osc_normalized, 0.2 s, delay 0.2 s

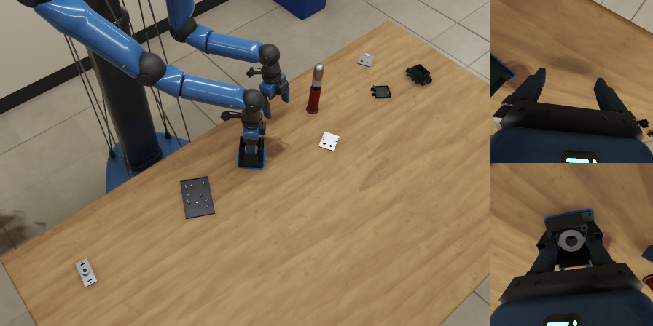R 478 170 59, 0 -1 -100, -73 68 -1, 59. L 393 360 54, 21 3 -98, -17 99 0, 94. Base. Camera 1246 -477 1359, -45 37 -81, 63 77 -1

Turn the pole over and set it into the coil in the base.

[-0.008, 0.000, 0.034, 0.000, 0.000, 0.000, -0.26, 0.000, 0.000, 0.000, 0.000, 0.000, 0.000, -1.00, 0.000, 0.000, 0.000]
